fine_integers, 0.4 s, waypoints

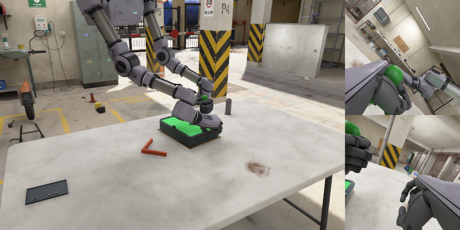R 576 -72 142, 12 41 -91, 79 51 33, 1, tips 15 35 109, 22 59 110, 5 44 74, -11 40 66, -27 38 60. L 466 -10 237, -26 -97 -1, -97 26 -1, 0, tips 15 -22 123, 19 -28 114, 5 -43 76, -11 -39 75, -27 -36 73. Base. Camera 883 -1091 641, -42 83 -37, 89 45 -1
57627,-7204,14210,-13688,-26551,-6543,119,1504,3488,10873,2191,5853,10962,500,4361,7426,-1130,4002,6610,-2714,3807,5952,46584,-981,23735,10145,-13331,10183,0,1468,-2154,12341,1886,-2773,11423,500,-4300,7606,-1104,-3921,7462,-2650,-3625,7257,0,0,0

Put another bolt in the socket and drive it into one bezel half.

57676,-7119,15650,-13681,-26551,-6539,137,1513,3544,10892,2154,5863,10957,500,4398,7429,-1143,3965,6655,-2721,3805,5961,46649,-935,25275,10087,-13360,10207,0,1962,-4002,12024,1792,-1303,10084,500,-4240,7254,-1105,-4062,6582,-2672,-3735,5889,-4,-4,1
